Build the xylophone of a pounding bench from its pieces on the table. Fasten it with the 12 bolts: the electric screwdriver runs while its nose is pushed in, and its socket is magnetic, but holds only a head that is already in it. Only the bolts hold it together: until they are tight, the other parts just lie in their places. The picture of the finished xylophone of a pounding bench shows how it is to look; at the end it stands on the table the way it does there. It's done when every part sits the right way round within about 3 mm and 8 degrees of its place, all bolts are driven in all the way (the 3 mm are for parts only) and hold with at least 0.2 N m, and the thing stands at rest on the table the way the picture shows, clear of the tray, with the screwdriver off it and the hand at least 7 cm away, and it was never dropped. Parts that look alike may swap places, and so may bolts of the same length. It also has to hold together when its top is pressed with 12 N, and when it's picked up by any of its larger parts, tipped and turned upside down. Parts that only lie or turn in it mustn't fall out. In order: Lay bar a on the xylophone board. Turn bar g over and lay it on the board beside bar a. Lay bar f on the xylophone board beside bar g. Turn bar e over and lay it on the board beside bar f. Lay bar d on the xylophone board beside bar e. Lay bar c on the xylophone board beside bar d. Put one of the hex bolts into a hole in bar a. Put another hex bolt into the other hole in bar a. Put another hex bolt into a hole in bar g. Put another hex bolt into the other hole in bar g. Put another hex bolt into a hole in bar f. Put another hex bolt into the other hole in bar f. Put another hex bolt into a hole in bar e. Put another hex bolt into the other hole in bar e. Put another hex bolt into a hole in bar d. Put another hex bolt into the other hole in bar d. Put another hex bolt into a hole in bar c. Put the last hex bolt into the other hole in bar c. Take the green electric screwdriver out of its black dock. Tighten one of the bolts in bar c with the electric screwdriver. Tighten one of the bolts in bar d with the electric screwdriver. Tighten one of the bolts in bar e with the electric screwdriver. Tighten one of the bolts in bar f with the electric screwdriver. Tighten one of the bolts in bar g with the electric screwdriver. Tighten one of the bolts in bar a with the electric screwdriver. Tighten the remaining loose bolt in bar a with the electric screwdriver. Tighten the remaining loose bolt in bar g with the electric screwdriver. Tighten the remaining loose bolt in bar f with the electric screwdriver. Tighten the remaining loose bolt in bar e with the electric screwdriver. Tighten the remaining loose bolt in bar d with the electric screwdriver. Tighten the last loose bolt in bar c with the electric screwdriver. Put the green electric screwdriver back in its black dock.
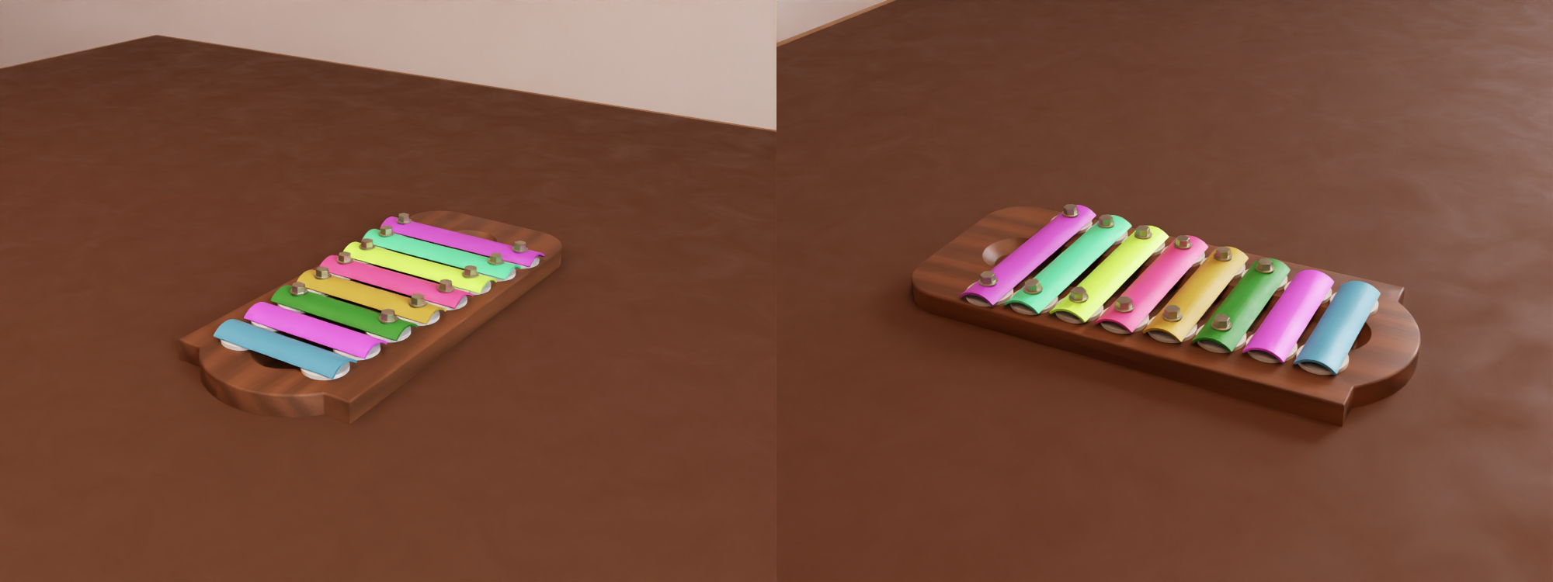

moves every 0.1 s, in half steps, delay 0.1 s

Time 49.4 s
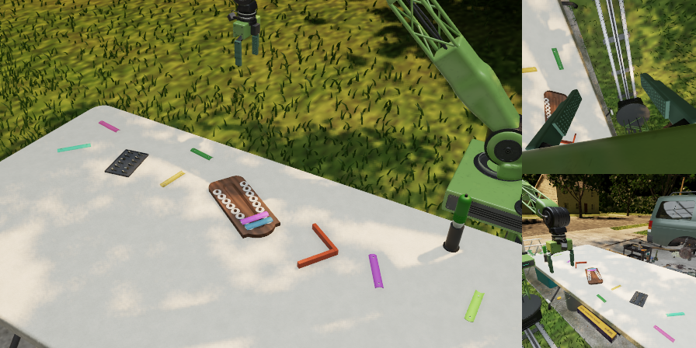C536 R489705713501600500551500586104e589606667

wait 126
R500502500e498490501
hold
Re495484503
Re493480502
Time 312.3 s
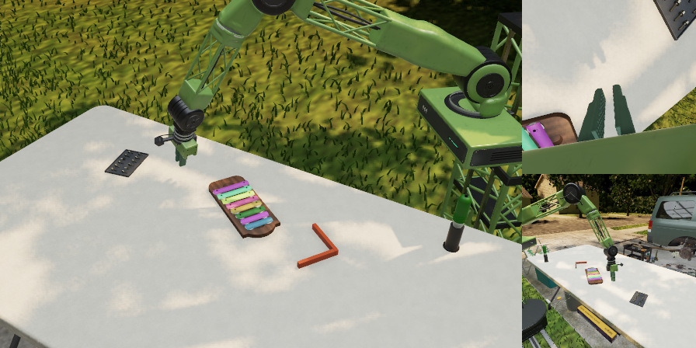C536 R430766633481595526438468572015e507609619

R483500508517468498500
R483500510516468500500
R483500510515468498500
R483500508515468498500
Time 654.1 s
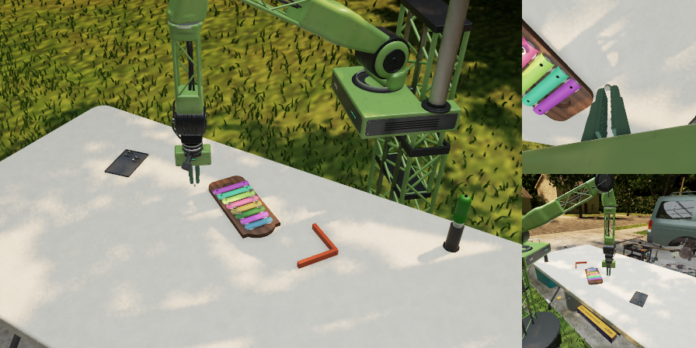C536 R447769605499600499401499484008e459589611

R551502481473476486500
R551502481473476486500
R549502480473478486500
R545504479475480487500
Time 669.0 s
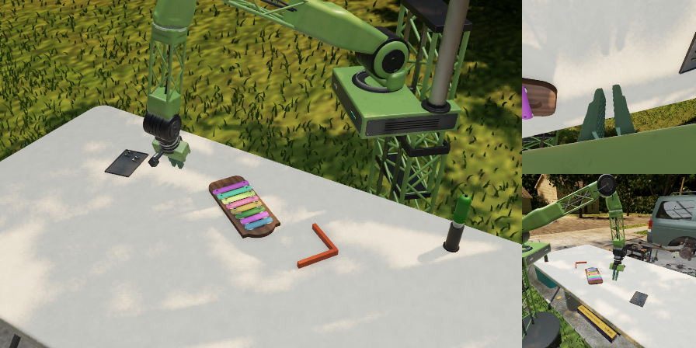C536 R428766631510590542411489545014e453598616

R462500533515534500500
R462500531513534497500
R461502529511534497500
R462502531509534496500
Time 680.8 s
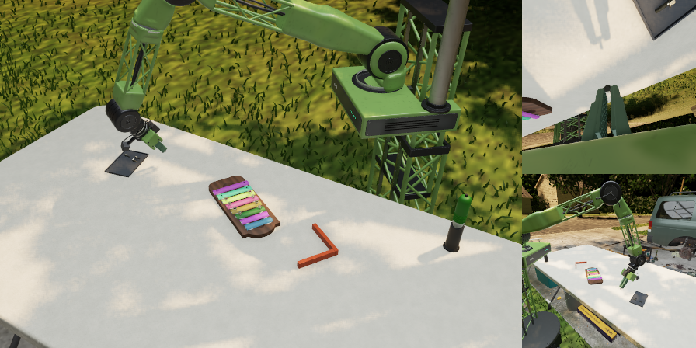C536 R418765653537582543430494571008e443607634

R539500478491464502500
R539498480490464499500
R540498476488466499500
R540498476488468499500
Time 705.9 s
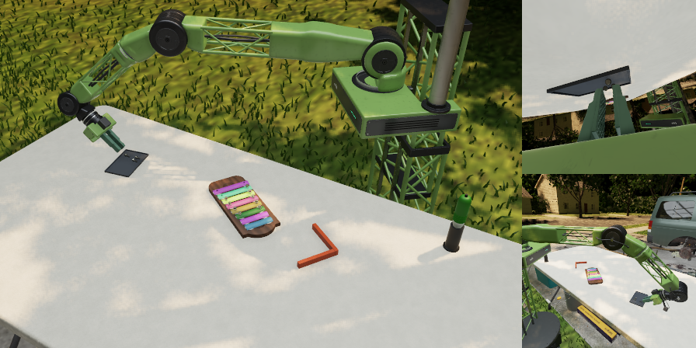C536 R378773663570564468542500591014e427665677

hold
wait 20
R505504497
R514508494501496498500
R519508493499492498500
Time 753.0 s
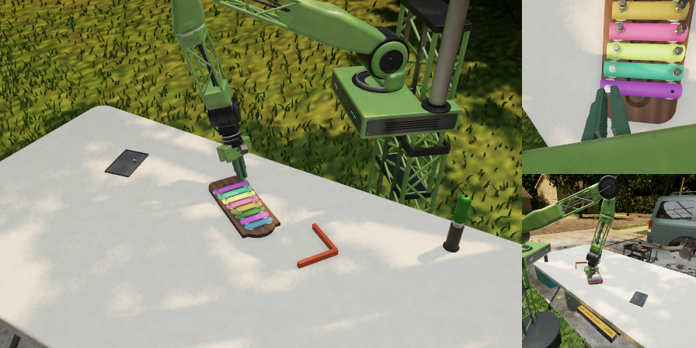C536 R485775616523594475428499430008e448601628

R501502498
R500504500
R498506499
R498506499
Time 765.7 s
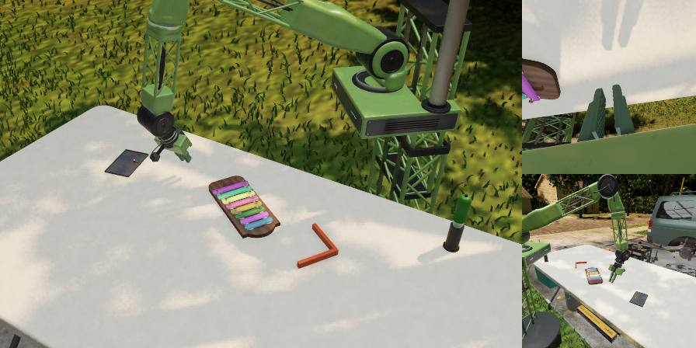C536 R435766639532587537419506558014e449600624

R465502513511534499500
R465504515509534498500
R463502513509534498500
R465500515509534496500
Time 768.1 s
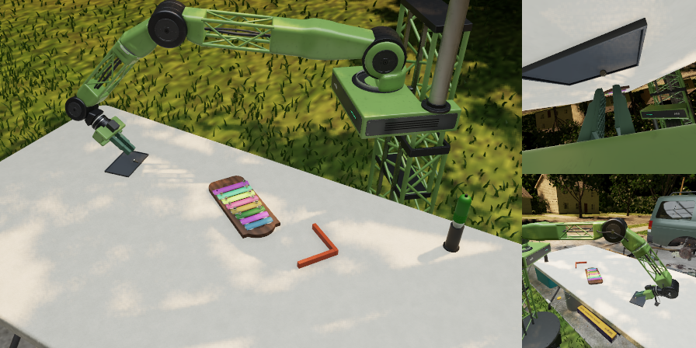C536 R389770655575557465543499590014e427656673

R493512504
R493508502
R496504501
R496504501
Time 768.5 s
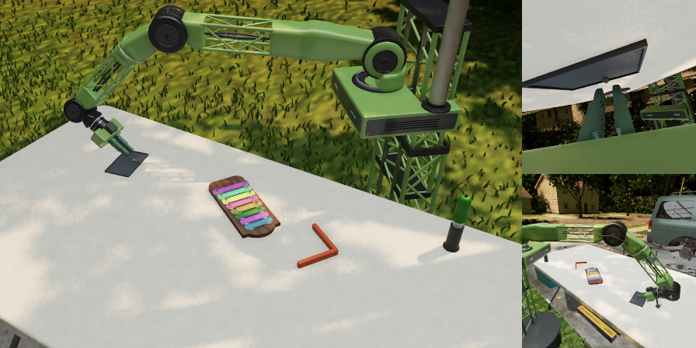C536 R387773655575557465543499590014e427661673

hold
hold
R500500500
hold
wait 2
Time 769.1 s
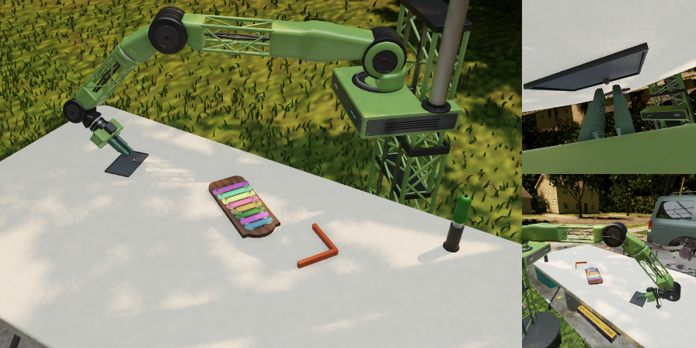C536 R387773656575557465543499590014e427661673

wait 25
R501500498
R503500497
R504500495
hold
R501500498
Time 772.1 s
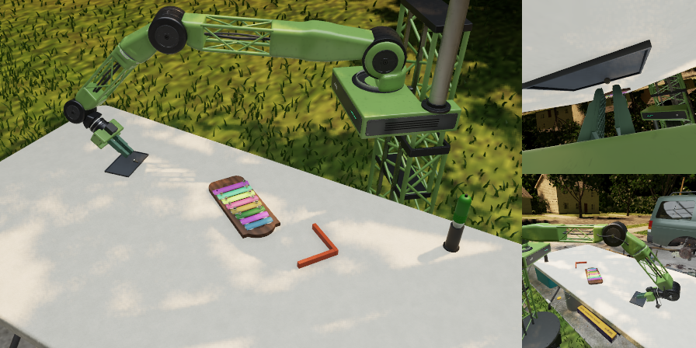C536 R388773655575557465543499590014e427661673

R501500498
hold
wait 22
R502500499
R509502496498498499500
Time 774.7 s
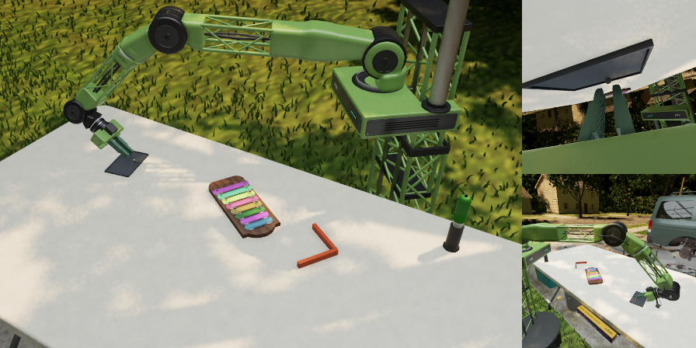C536 R388773654575557465543499590014e427661673

R515506492
R517510492500500500500
R514512494
R509510496
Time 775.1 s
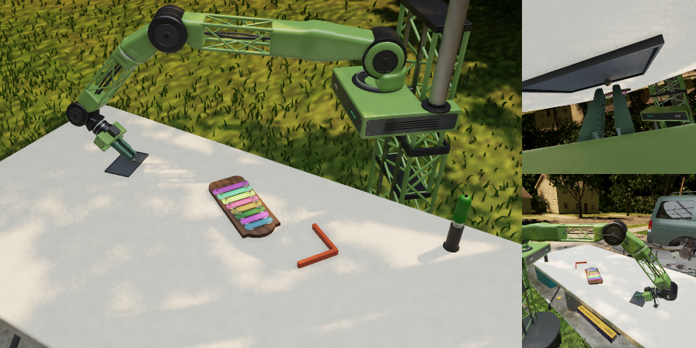C536 R391775653575556465542500591014e427660672

R505510497
R502506499
hold
R500502500
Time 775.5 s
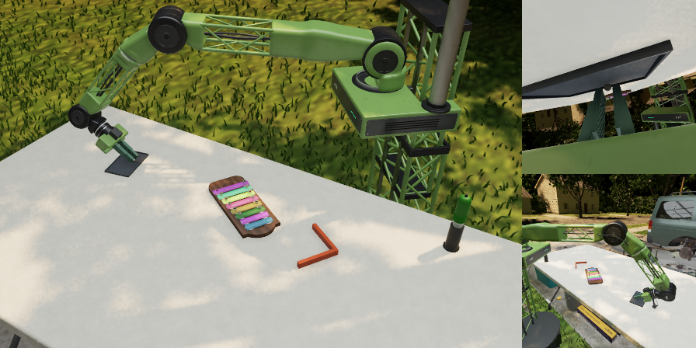C536 R392777652575556465542500591014e427660671

R502502501
hold
R500500500
hold
hold
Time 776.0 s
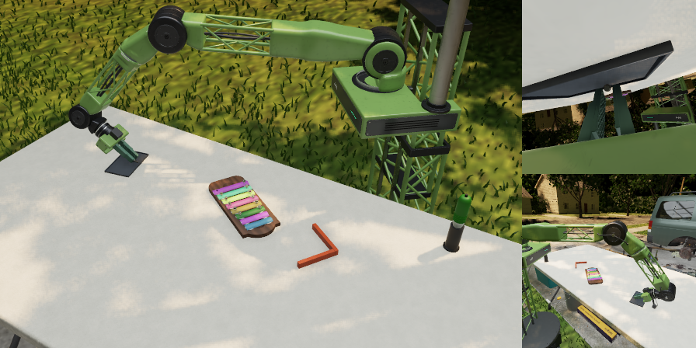C536 R392777652575556465542500591014e427660672

R500500500500500500486
hold
hold
hold
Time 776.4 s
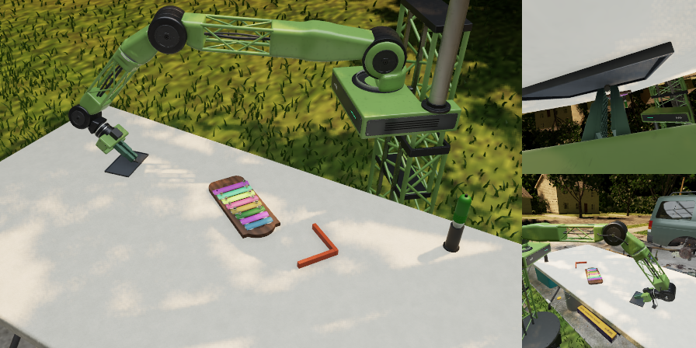C536 R392777652575556465542500591007e427660672

hold
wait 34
R502490499501498502500
R507474496
R514468494504492507500
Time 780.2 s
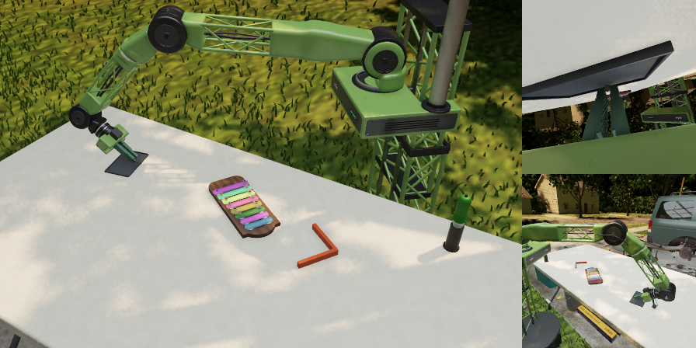C536 R392775652575557466542500591007e427656671

R519476493507484512500
R524480488510478517500
R528486487509472519500
R531490484509470519500
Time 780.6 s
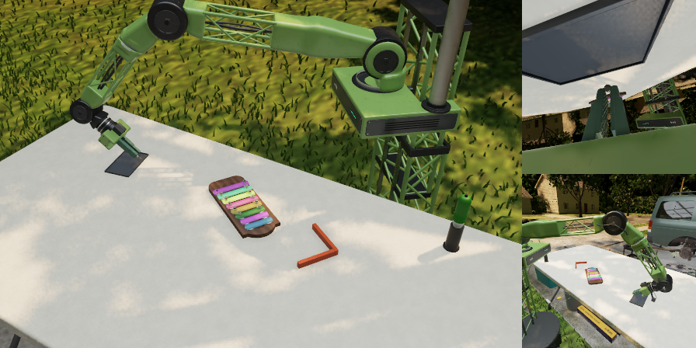C536 R397770650572566479530499595007e430640663

R532494482509470519500
R531494479507468519500
R530496481506468516500
R530500481504468516500
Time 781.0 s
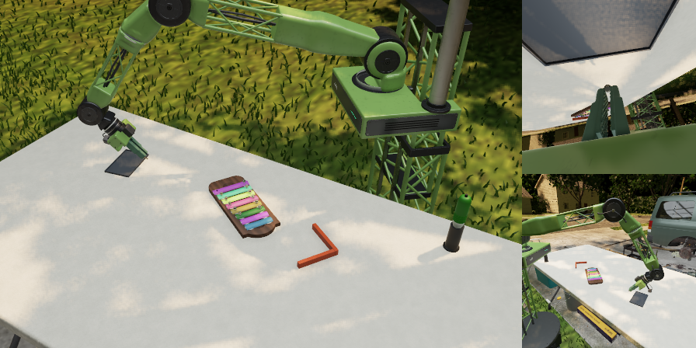C536 R403769647565576497510496599007e433630654

R527500485502468515500
R527498485501466513500
R530498483501466513500
R531498484499466512500
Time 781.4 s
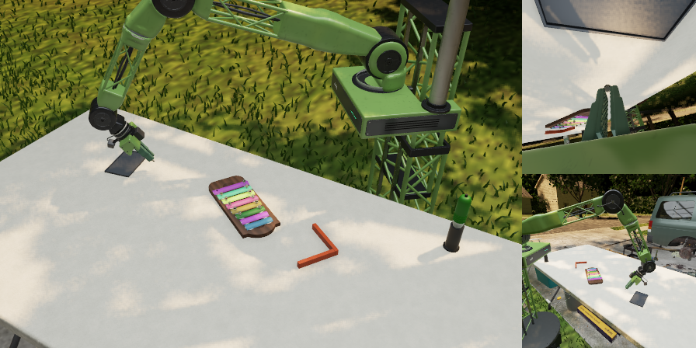C536 R410769643554583515482494598007e438617640

R530496483497466512500
R530498483497466512500
R532500482497466512500
R532500482495466509500
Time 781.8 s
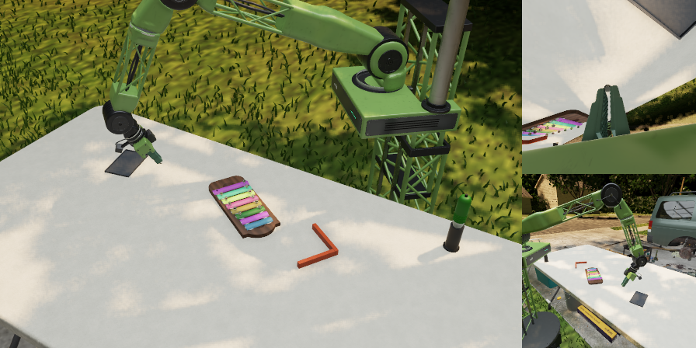C536 R416769640542587525460493592007e442611634

R528500481493466509500
R526498480492466508500
R530498481492466508500
R532500482490466506500
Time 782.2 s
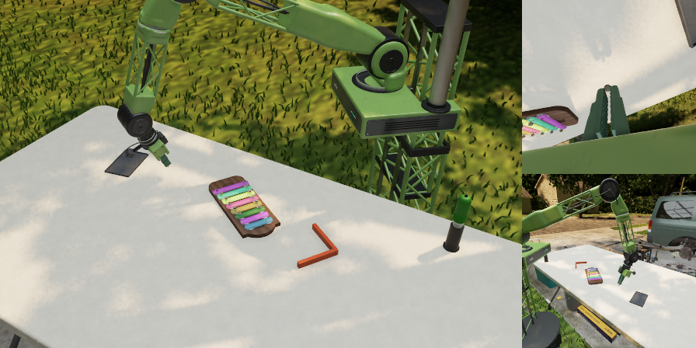C536 R423769635527592530435494576007e448602625

R531500479490468506500
R530502481488468507500
R530500481486468506500
R530498481486468505500
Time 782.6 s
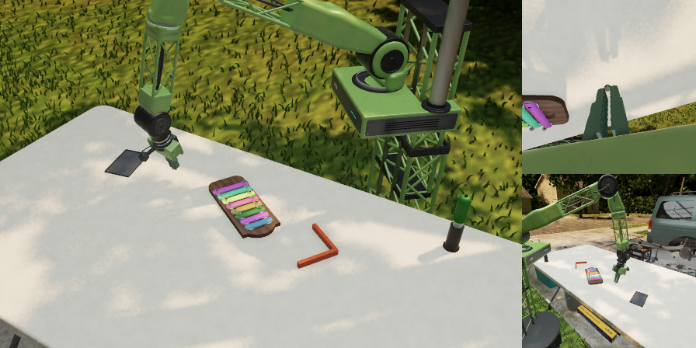C536 R429770631514595527418496557007e452596622

R530498481484468504500
R531500479482468503500
R533498480482470503500
R533498478482470503500
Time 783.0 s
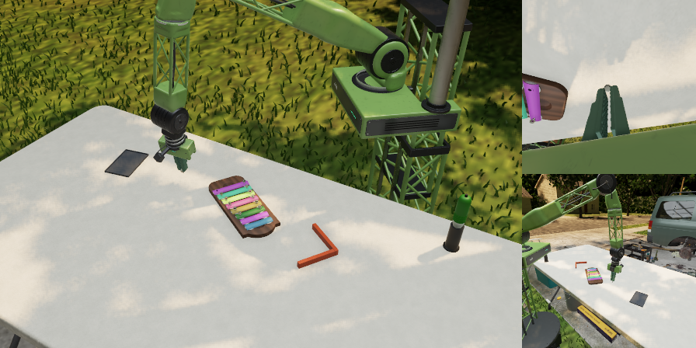C536 R435770627506598520408498539007e454593621

R533500478481470503500
R534500480481470503500
R537500479479472502500
R537500477477472502500
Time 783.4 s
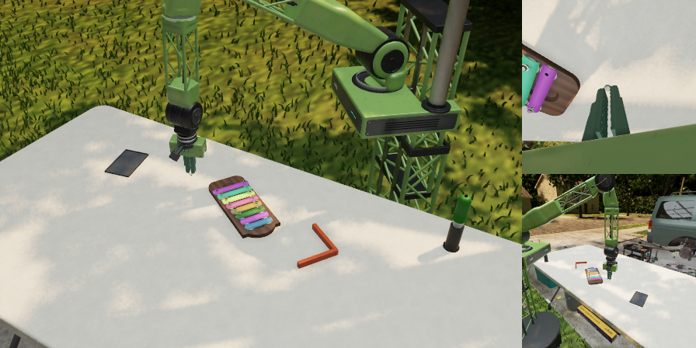C536 R442769621500600505401499513007e455590622

R537500477477474502500
R539500478475474499500
R540500476473474499500
R537502477473476499500
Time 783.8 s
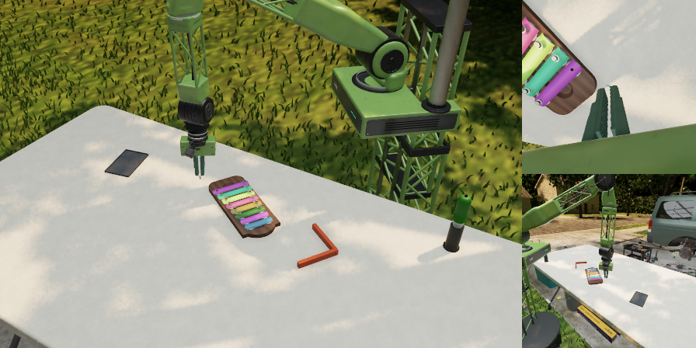C536 R451769615500599486400499493007e454590625

R535502479473480499500
R531502479478482498500
R525504484482486497500
R521504485488492499500
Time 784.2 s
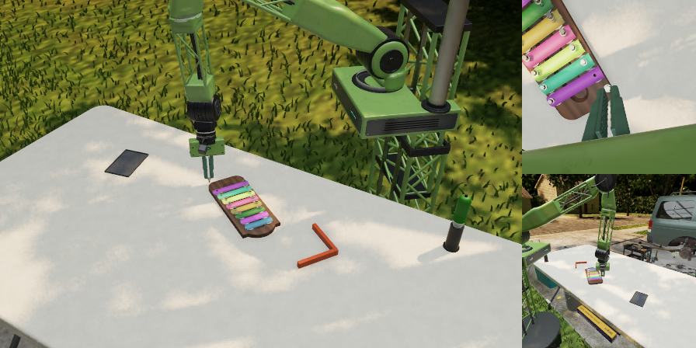C536 R458769609504595470403497478007e452593629

R518504488
R515504492
R510504492
R507504496
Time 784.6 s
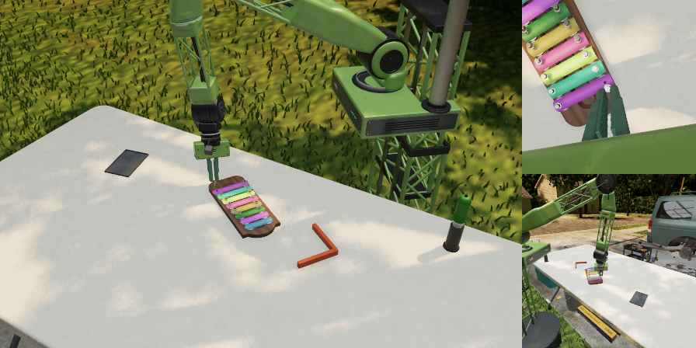C536 R461770607505594466403496476007e451594627

R507504496
hold
R502502499
hold
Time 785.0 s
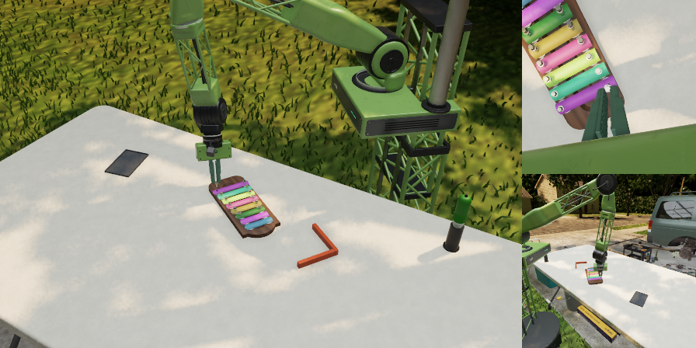C536 R463771606505594466403496476007e451595626

hold
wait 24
R501502498
R501506498
R501508498
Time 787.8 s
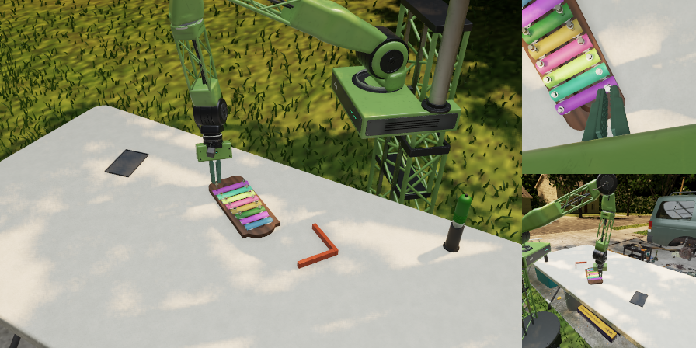C536 R463772606505594466403497476007e451596626

R499510498
R498512499
R500510500
R500506500
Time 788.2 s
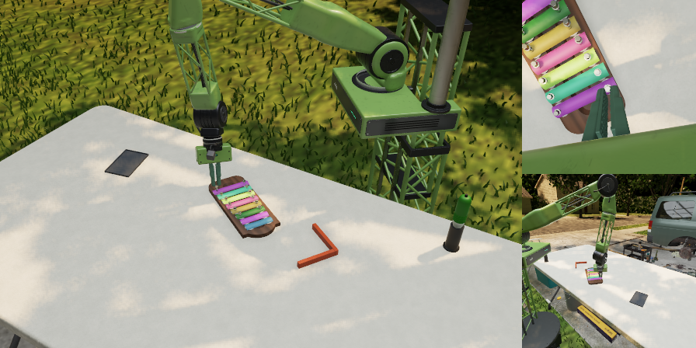C536 R463774606505594466403497476007e450598625

R500504500
hold
hold
R500500500
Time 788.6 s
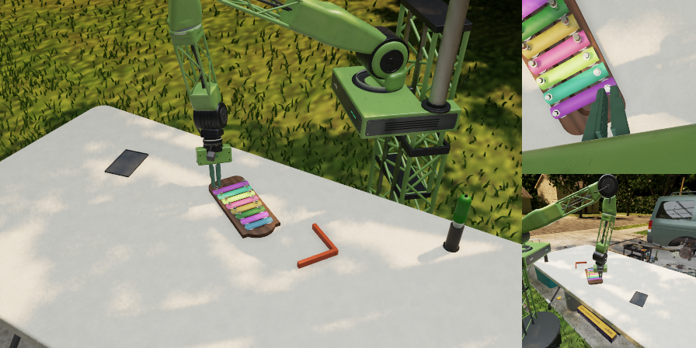C536 R463774606505594466403497476007e449599625

hold
hold
R502500499
hold
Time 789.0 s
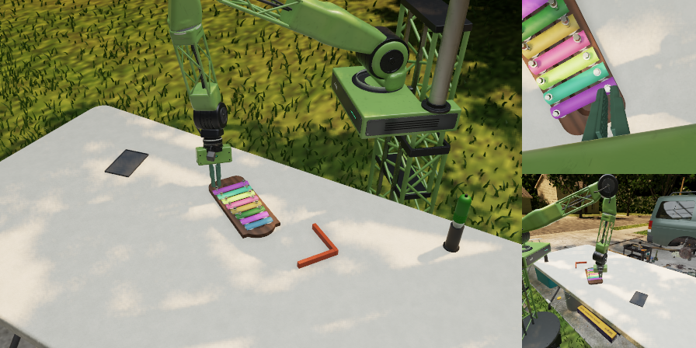C536 R463774606505594466403496476007e449599625

R502500501
R501500502
hold
hold
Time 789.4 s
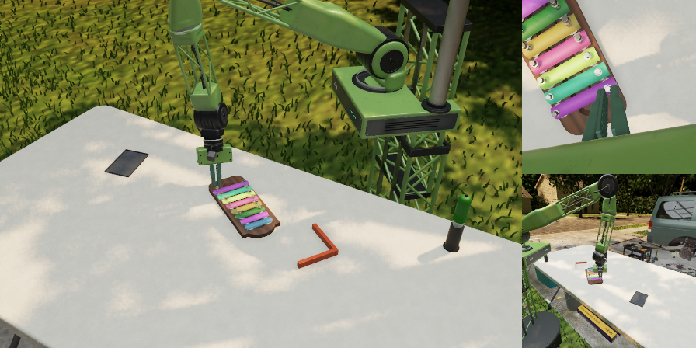C536 R463774606505594466403496476007e449599625

R498500499500498500500
R499500498
hold
R500502500
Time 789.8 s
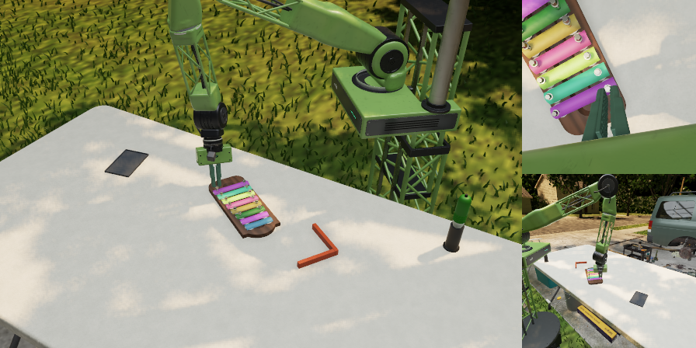C536 R463774606505594466403497475007e450599625

R500504500
R500506500
R500506500
R499506502
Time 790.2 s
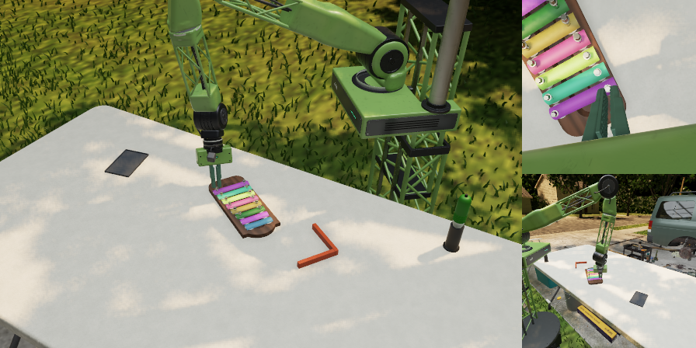C536 R463776606505594466403496475007e449600625

hold
R500502500
hold
hold
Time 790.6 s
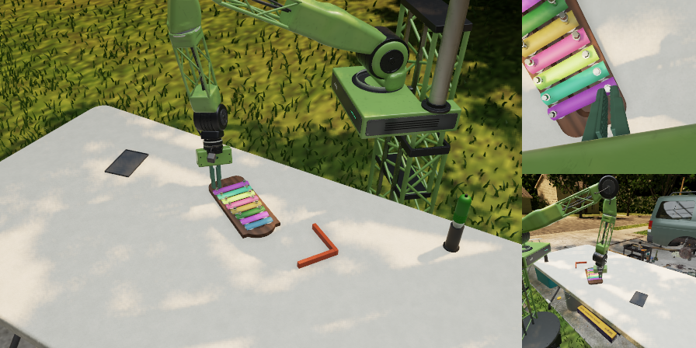C536 R463776606505594466403496475007e449601625

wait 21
R500500500500500500515
R500500500500500500507
hold
hold
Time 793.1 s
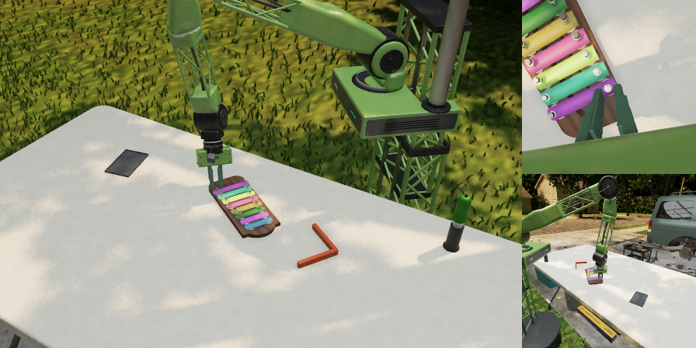C536 R463776606505594466403496475015e449601625

hold
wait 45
R500496500
R500480500502500501500
R498460499505498504540
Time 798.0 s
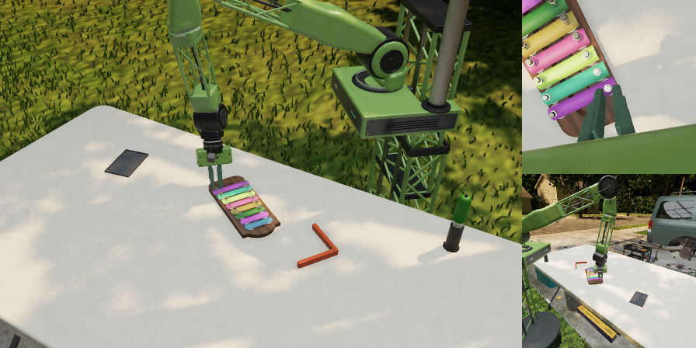C536 R463774606505594467403496475014e450598625

R492444498514496508540
R483436495522494512540
R464432488527494516530
R445434483529496516500
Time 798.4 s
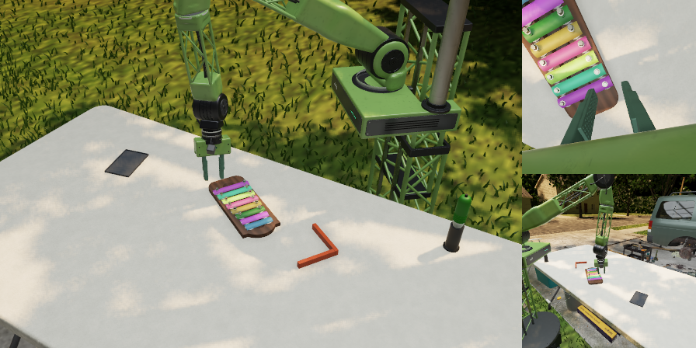C536 R458761605498598481405492471055e462582618

R432434475527498514500
R427434471524500511500
R437442472519502507500
R451452476512504503500
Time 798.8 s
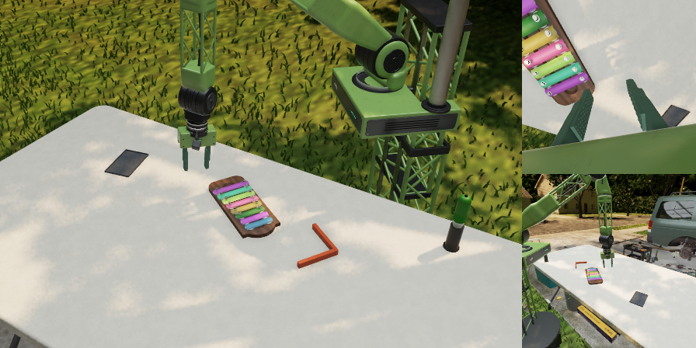C536 R444747600490599498406490469056e474570611

R456456478508506500500
R454456479507506498500
R444452476504508495500
R440446475502510492500
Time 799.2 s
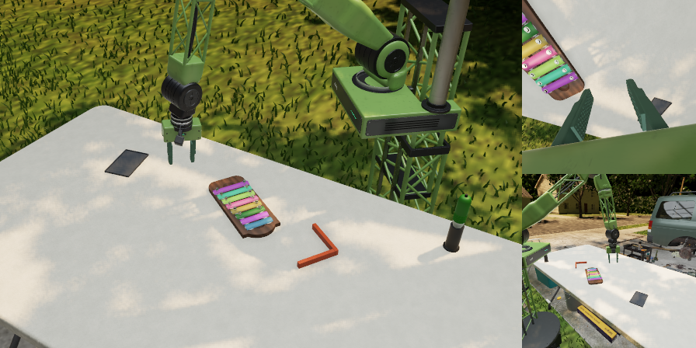C536 R434737595492600503404493473056e478565611

R446446477498510491500
R454456477496508493500
R465468484495506495500
R476480489497504495500
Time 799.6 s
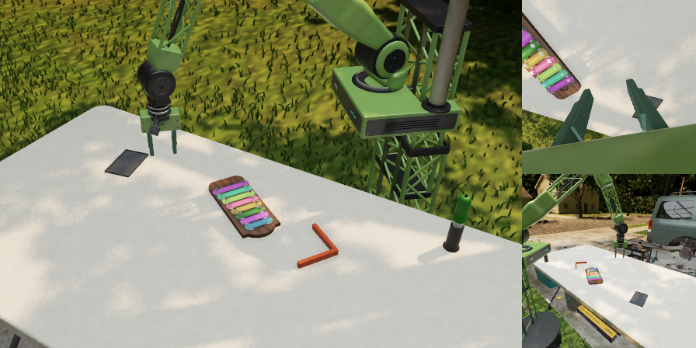C536 R424727590498600502402498479056e479563613

R487490494
R496498499498500499500
hold
R500500500
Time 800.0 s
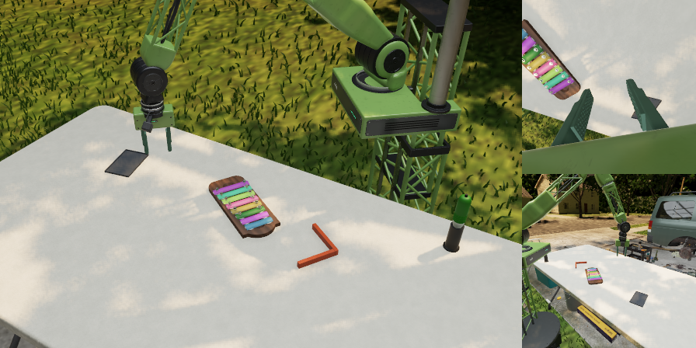C536 R422725590499600500402500480056e479563614

hold
B499501500
B496504499
B493506497
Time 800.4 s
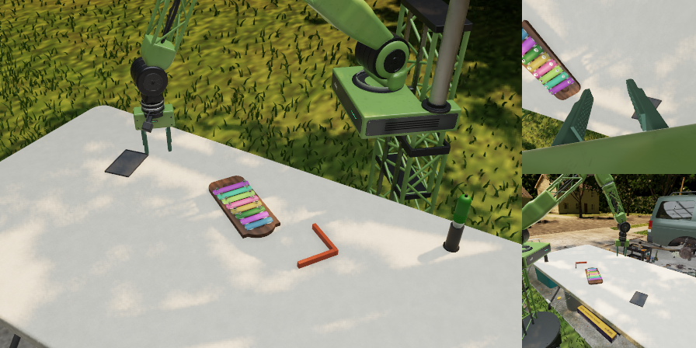C536 R423726589499600500402500480056e479563613

B489509496
B486512495
B483514494
B479516494
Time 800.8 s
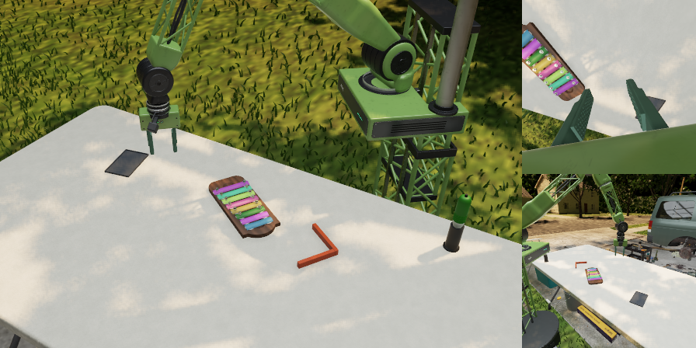C536 R428726588499600500402500482056e485563611

B476519493
B474522491
B470524490
B467525489
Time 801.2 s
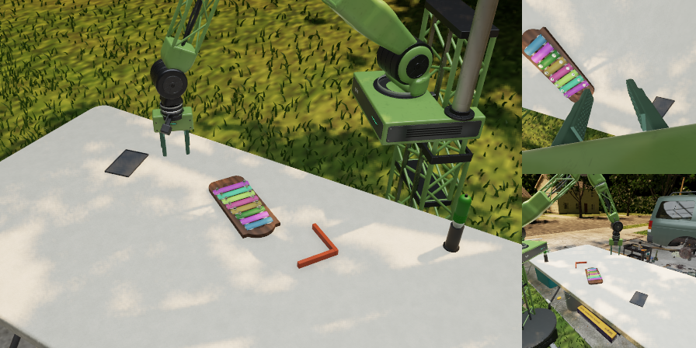C536 R439726586500600500401500484056e497563607

B464527489
B461529488
B458531487
B456533486
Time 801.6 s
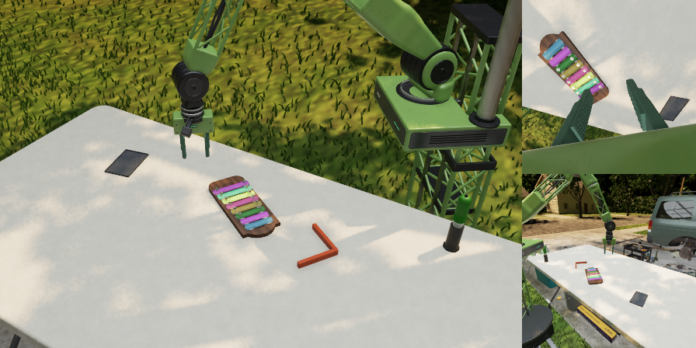C536 R453726583499600500401500487056e509563603

B453534486
B450534485
B448535484
B446536484
